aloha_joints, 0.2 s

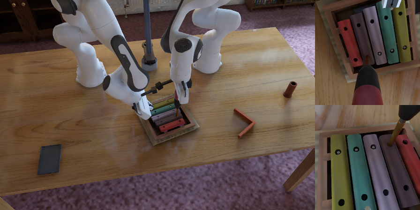R joints 6 16 30 145 100 27 24, 404 -54 90, 0 69 -73, 100 6 5, 2. L joints 24 -1 13 139 1 42 -54, 449 76 215, -1 0 -100, -100 0 1, 35. Camera 1261 -161 1137, -63 11 -77, 16 99 0
[0.412, -0.023, 0.218, 2.428, 0.010, 0.739, -0.948, 0.44, 0.100, 0.281, 0.532, 2.524, 1.737, 0.478, 0.428, 0.02]

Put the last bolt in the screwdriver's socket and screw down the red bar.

[0.413, -0.019, 0.219, 2.437, 0.005, 0.722, -0.944, 0.32, 0.130, 0.352, 0.544, 2.476, 1.834, 0.458, 0.414, 0.00]
